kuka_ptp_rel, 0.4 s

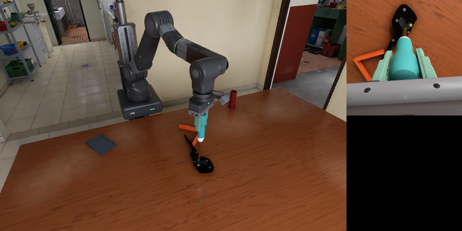R joints -18 52 45 0 83 -17, 709 137 223, -1 0 -100, 57 -82 0, 37. Torso joints 420. Base. Camera 1301 -164 703, -80 25 -55, 33 94 -4

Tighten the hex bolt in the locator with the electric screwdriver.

PTP_REL {A1 -0.03, A2 0.28, A3 0.80, A4 0.00, A5 -1.07, A6 0.04}
GRIP(27.6)
